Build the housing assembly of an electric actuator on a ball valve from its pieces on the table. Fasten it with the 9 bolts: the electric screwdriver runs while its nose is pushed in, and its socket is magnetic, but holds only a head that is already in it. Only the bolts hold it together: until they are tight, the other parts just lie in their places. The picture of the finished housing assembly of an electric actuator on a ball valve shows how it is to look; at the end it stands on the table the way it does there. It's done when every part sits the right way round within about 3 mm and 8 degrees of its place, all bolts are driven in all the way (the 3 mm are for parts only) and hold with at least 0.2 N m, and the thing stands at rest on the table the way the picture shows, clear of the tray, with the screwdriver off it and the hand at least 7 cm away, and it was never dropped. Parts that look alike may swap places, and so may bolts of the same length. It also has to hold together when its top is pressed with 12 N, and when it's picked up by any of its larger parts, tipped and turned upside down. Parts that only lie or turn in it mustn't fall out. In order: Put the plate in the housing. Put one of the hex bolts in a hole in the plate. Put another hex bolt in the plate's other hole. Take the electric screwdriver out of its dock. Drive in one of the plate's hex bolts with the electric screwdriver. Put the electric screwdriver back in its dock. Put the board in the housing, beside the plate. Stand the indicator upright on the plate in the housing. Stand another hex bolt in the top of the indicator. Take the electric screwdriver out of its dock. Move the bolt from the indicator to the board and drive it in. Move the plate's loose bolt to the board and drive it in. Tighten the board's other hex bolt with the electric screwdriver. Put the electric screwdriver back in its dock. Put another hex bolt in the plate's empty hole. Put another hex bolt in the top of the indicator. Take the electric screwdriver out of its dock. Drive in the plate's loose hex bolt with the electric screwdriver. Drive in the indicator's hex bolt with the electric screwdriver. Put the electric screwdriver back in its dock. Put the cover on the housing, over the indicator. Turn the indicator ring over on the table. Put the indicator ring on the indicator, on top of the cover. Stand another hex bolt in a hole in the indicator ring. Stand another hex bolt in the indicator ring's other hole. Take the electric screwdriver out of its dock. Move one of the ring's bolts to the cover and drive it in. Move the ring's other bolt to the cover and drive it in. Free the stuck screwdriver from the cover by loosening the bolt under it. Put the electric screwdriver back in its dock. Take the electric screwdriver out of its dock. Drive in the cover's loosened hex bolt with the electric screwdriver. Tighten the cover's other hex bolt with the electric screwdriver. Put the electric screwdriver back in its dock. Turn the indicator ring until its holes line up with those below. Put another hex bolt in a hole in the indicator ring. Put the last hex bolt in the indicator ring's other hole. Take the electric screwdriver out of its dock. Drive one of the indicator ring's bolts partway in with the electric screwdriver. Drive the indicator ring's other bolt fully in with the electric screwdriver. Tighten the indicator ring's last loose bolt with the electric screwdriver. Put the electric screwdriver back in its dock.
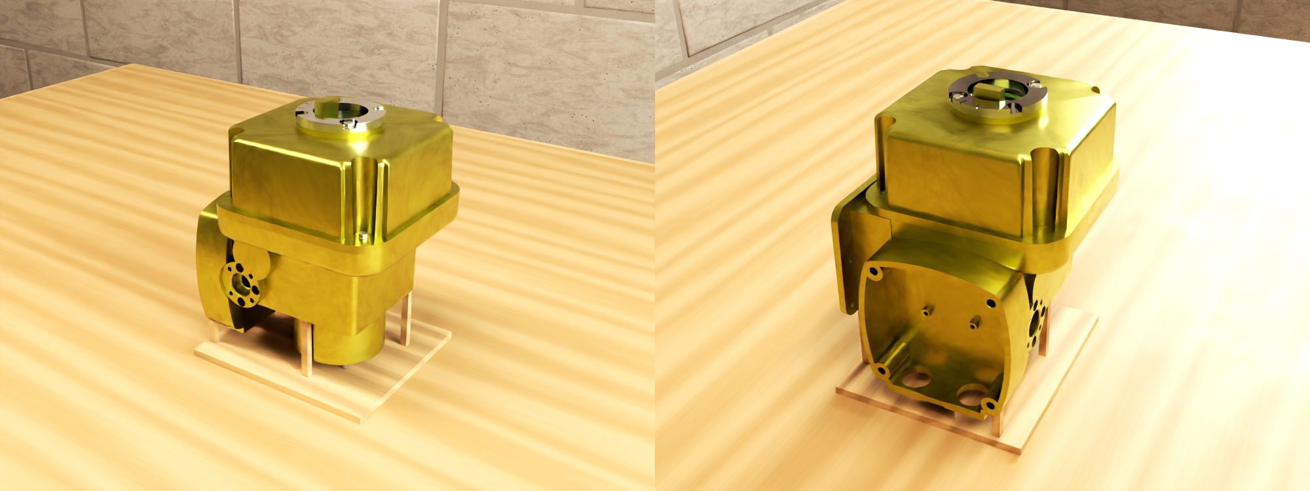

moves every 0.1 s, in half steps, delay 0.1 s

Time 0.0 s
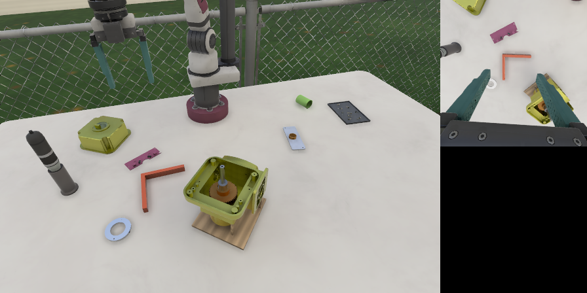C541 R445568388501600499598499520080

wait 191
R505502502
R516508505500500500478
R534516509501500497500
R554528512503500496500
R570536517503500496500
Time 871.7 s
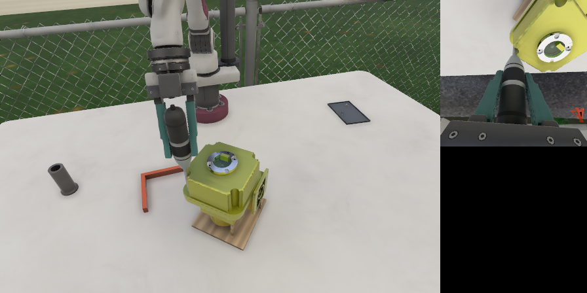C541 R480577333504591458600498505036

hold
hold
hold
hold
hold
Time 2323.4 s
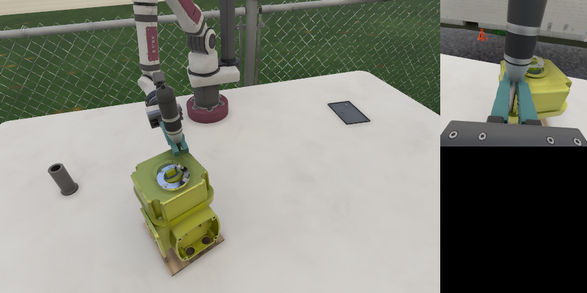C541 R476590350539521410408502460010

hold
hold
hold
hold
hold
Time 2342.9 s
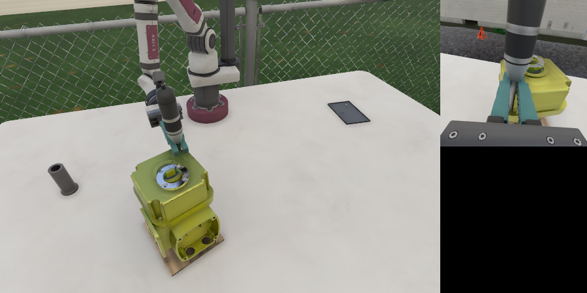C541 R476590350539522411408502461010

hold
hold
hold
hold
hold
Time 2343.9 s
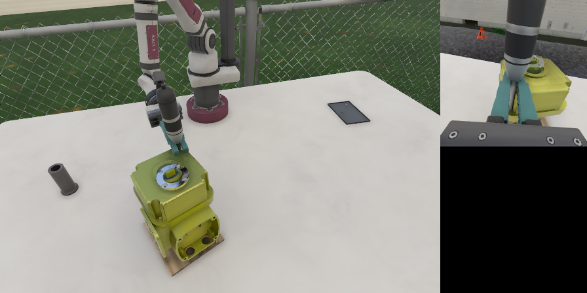C541 R476590350539522411408502461010

hold
hold
hold
hold
hold
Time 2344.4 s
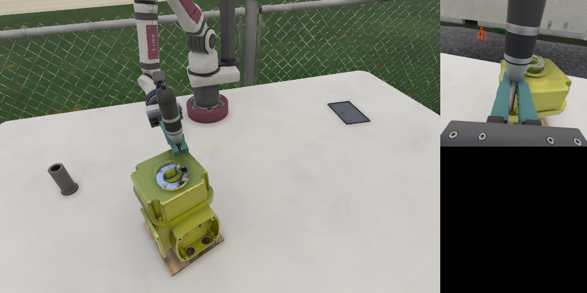C541 R476590350539522410408502461010

hold
hold
hold
hold
hold
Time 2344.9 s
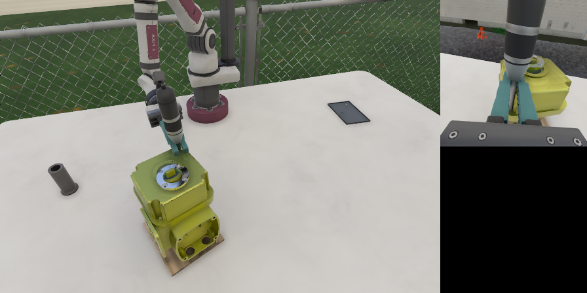C541 R476590350539522410408502461010

hold
hold
hold
hold
hold
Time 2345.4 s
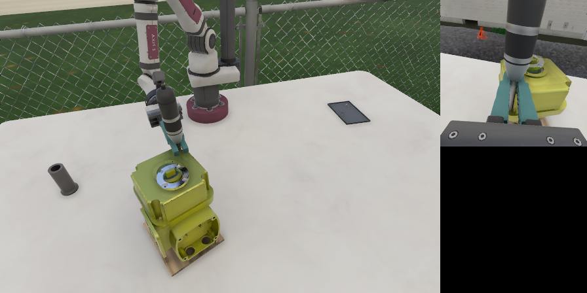C541 R476590350539522411408502461010

hold
hold
hold
hold
hold
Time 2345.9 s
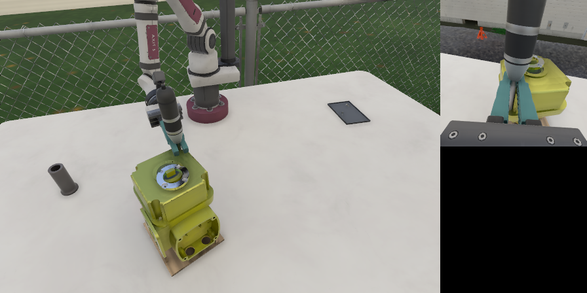C541 R476590350538522410408501461010

hold
hold
hold
hold
hold
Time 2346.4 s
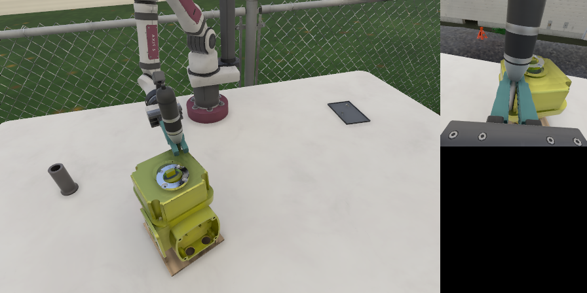C541 R476590350539522410408502461010

hold
hold
hold
hold
hold
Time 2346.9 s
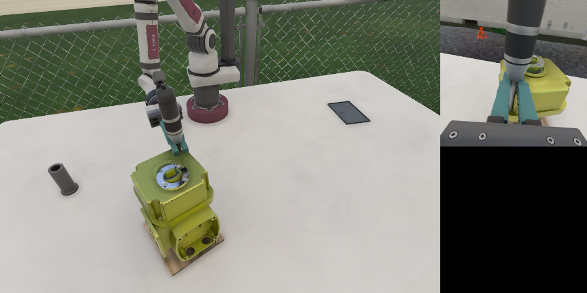C541 R476590350539522410408502461010

hold
hold
hold
hold
hold
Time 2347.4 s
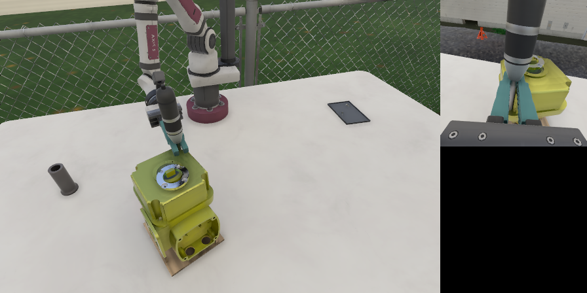C541 R476590350539522410408502461010

hold
hold
hold
hold
hold
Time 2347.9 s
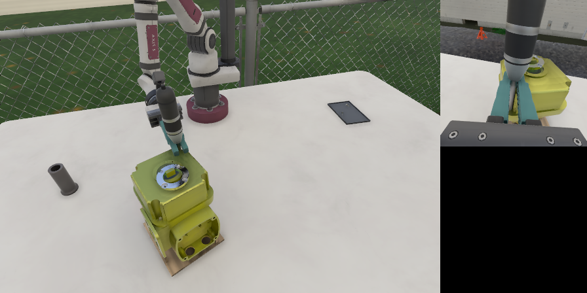C541 R476590350539522410408502461010

hold
hold
hold
hold
hold
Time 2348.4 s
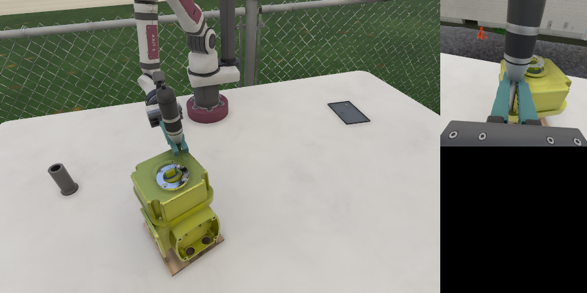C541 R476590350539522410408502461010

hold
hold
hold
hold
hold
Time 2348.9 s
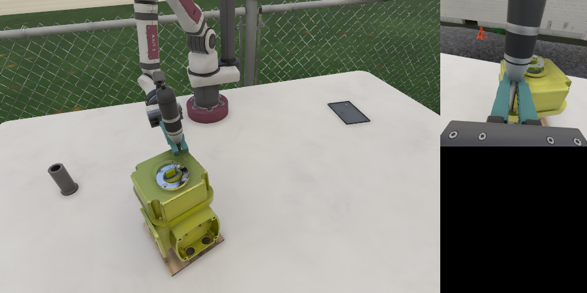C541 R476590350539522410408502461010

hold
hold
hold
hold
hold
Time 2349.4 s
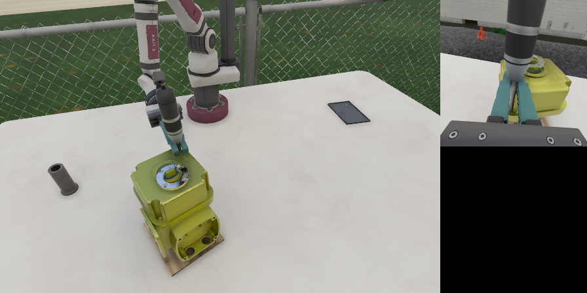C541 R476590350539522410408502461010

hold
hold
hold
hold
hold
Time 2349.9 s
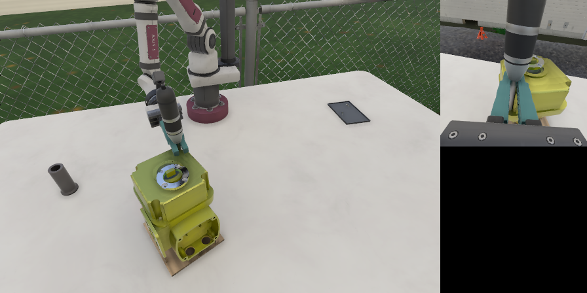C541 R476590350539522410408502461010

hold
hold
hold
hold
hold
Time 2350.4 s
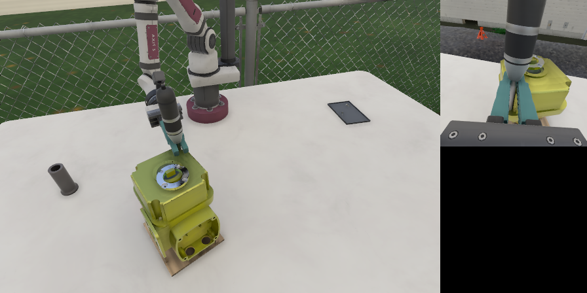C541 R476590350539522410408502461010

hold
hold
hold
hold
hold
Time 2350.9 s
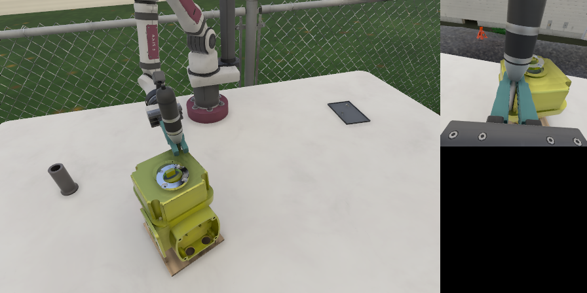C541 R476590350538523410408502461010

hold
hold
hold
hold
hold
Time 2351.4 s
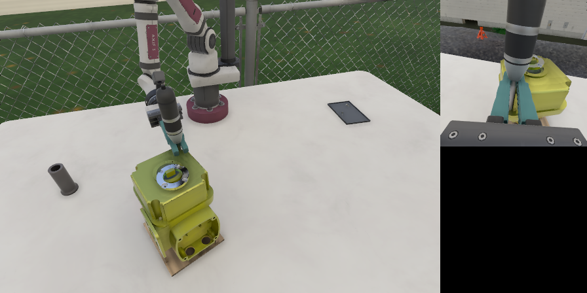C541 R476590350538522410408502461010

hold
hold
hold
hold
hold
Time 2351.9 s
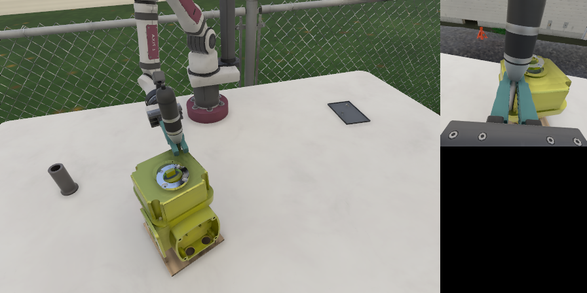C541 R476590350539522410408502461010

hold
hold
hold
hold
hold
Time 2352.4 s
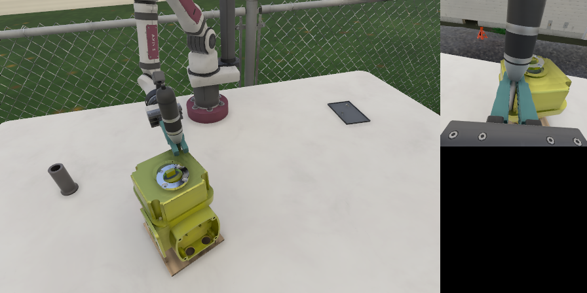C541 R476590350539522411408502461010

hold
hold
hold
hold
hold
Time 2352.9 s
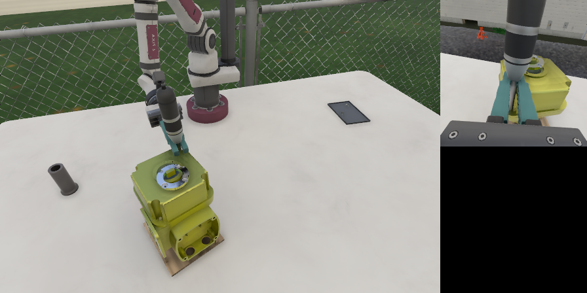C541 R476590350539522411408502461010

hold
hold
hold
hold
hold
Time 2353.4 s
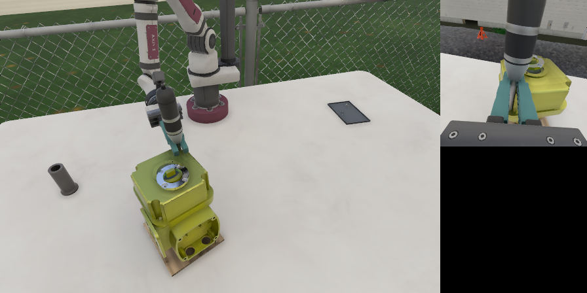C541 R476590350539522411408502461010

hold
hold
hold
hold
hold
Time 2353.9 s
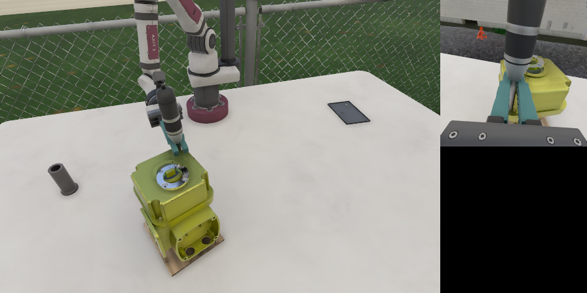C541 R476590350539522411408502461010

hold
hold
hold
hold
hold
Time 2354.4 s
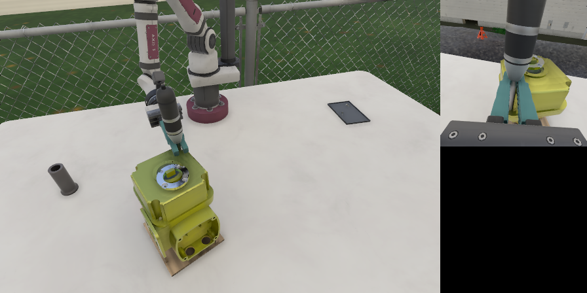C541 R476590350539522411408502461010

hold
hold
hold
hold
hold
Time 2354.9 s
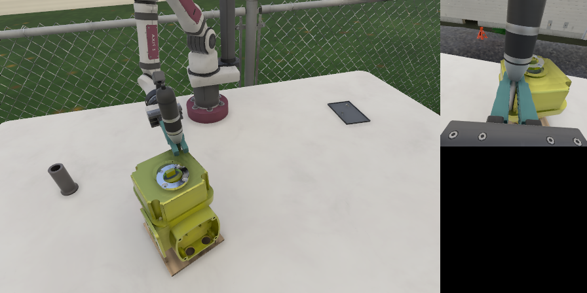C541 R476590350539522411408502461010

hold
hold
hold
hold
hold
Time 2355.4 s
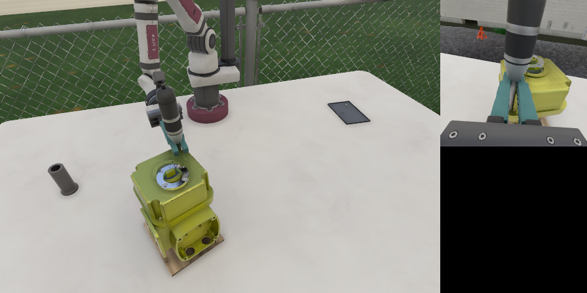C541 R476590350538522410408502461010

hold
hold
hold
hold
hold
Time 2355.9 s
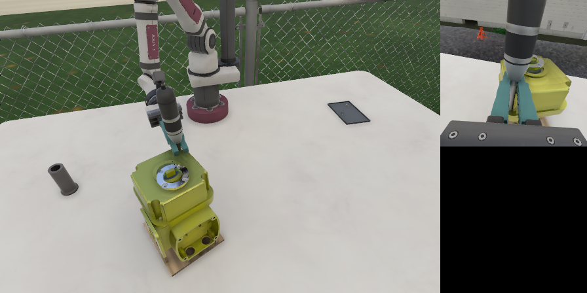C541 R476590350539522410408502461010

hold
hold
hold
hold
hold
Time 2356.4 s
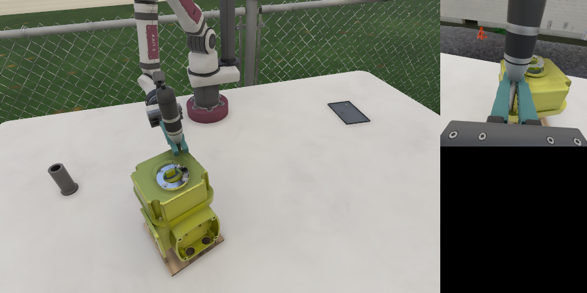C541 R476590350538522410408502461010

hold
hold
hold
hold
hold
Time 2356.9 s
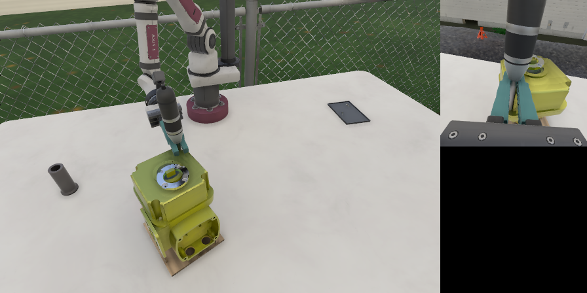C541 R476590350539522411408502461010

hold
hold
hold
hold
hold
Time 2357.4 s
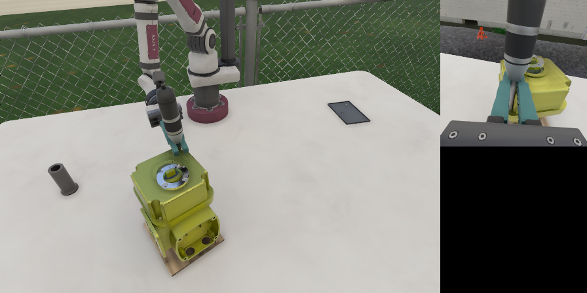C541 R476590350538522410408502461010

hold
hold
hold
hold
hold
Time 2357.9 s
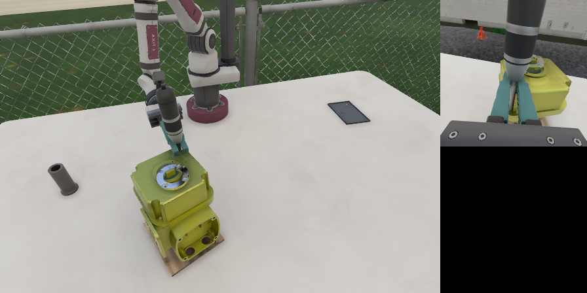C541 R476590350538523410408502461010

R504512498508498507500
hold
hold
hold
hold
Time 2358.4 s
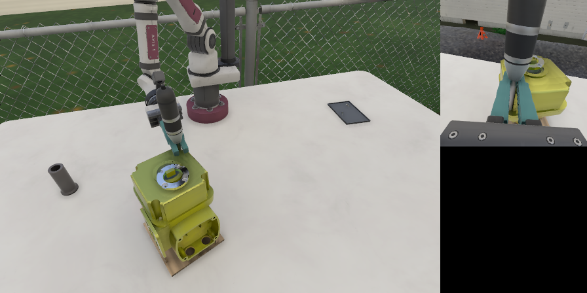C541 R476590350539522411408502461010

hold
hold
hold
hold
hold
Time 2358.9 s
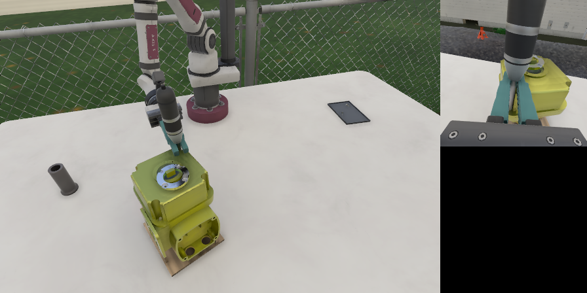C541 R476590350539522411408502460010

hold
hold
hold
hold
hold
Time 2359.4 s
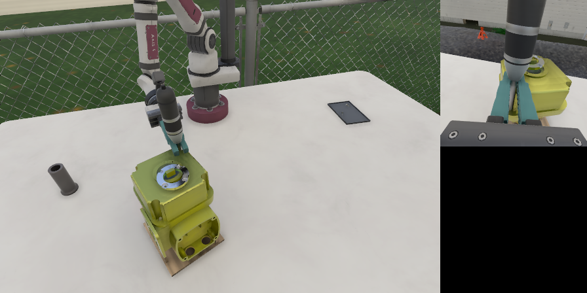C541 R476590350539522411408502460010

hold
hold
hold
hold
hold
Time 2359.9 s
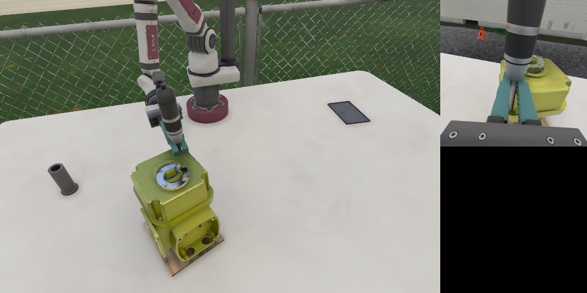C541 R476590350539522411408502460010

hold
hold
hold
hold
hold
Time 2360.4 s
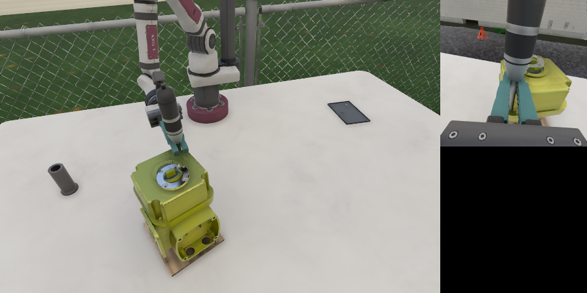C541 R476590350539523411408502460010

hold
hold
hold
hold
hold
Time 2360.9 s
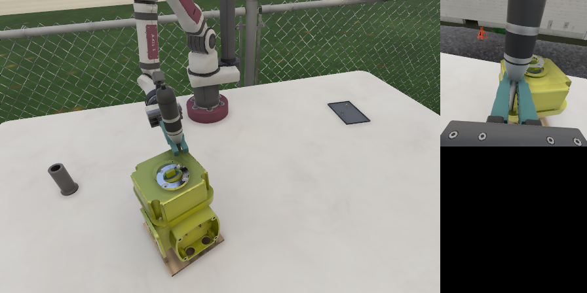C541 R476590350539522411408502461010

hold
hold
hold
hold
hold
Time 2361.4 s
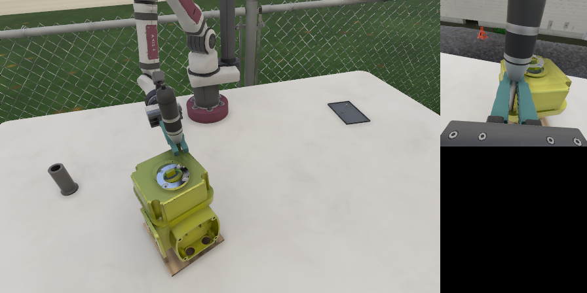C541 R476590350539522411408502460010

hold
hold
hold
hold
hold
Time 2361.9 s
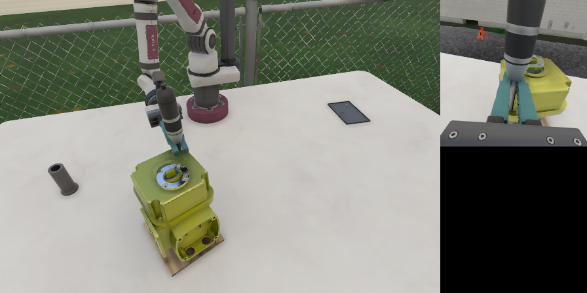C541 R476590350539522411408502460010

hold
hold
hold
hold
hold
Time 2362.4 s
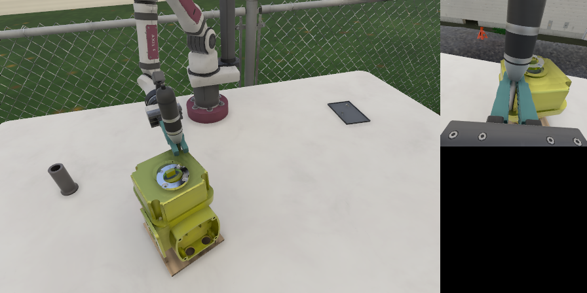C541 R476590350539522411408502461010

hold
hold
hold
hold
hold
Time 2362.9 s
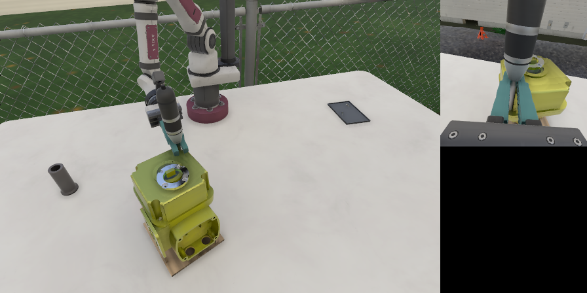C541 R476590350539523411408502461010

hold
hold
hold
hold
hold
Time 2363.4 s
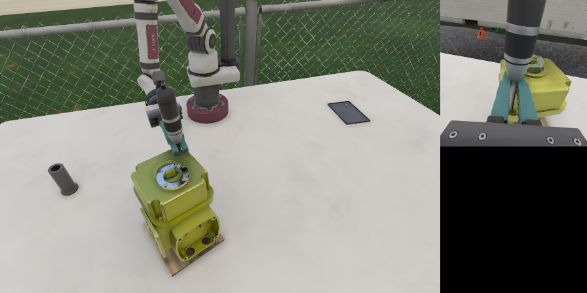C541 R476590350539522411408502461010

hold
hold
hold
hold
hold
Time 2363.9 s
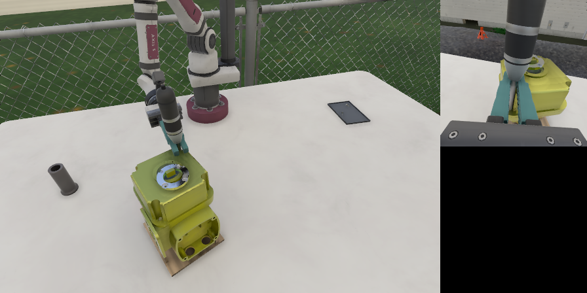C541 R476590350539522411408502461010

hold
hold
hold
hold
hold
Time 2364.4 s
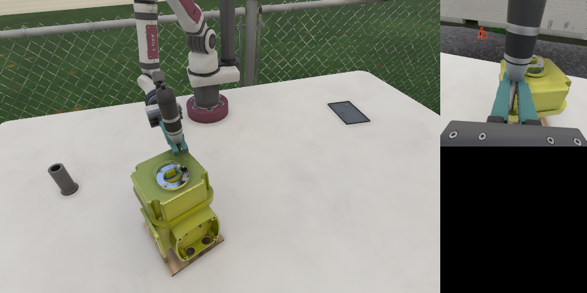C541 R476590350539522411408502461010

hold
hold
hold
hold
hold
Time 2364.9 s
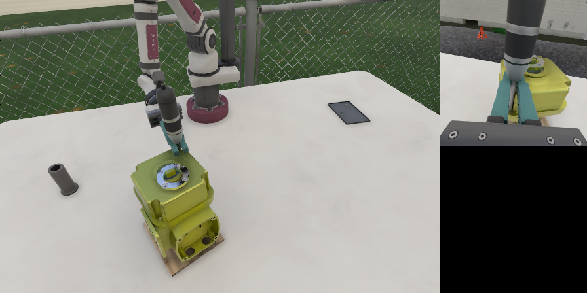C541 R476590350539522411408502461010

hold
hold
hold
hold
hold
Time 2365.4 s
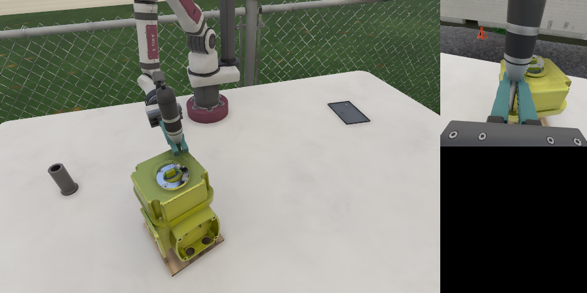C541 R476590350539522411408502460010

hold
hold
hold
hold
hold
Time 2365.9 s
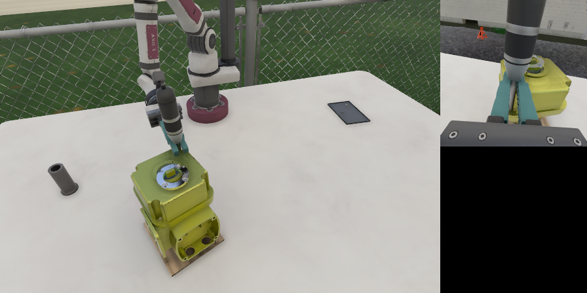C541 R476590350539522411408502461010

hold
hold
hold
hold
hold
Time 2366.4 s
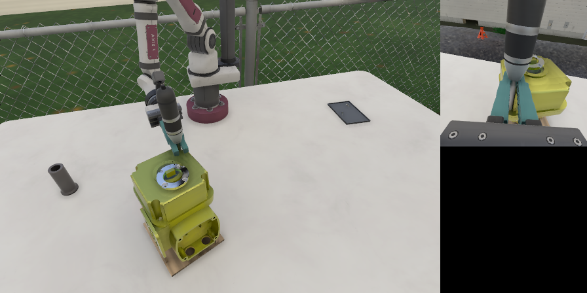C541 R476590350539522411408502461010

hold
hold
hold
hold
hold
